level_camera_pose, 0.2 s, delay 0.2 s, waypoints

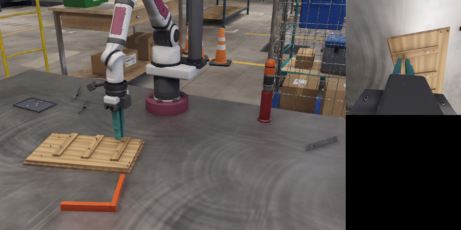R -170 512 990, 0 100 0, -40 0 -92, 10. Camera 1318, 0 41 91, 100 1 0
R457628498500600500460500408010

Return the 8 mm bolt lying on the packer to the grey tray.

R457629498
